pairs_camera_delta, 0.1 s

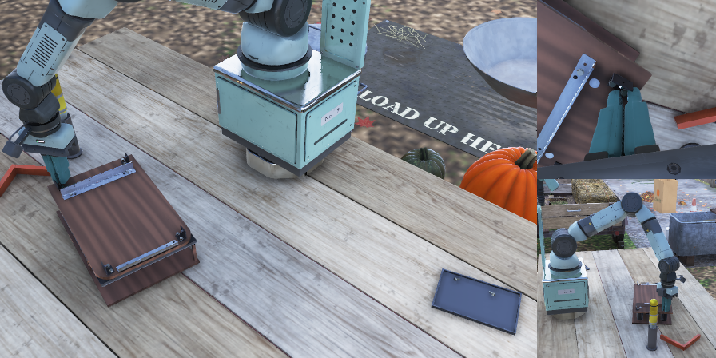R -439 -9 1200, 2 75 66, -98 -13 17, 6. Camera 871, -1 -75 -66

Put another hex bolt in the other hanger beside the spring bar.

position x=+0 y=+0 z=+1 grip=-6
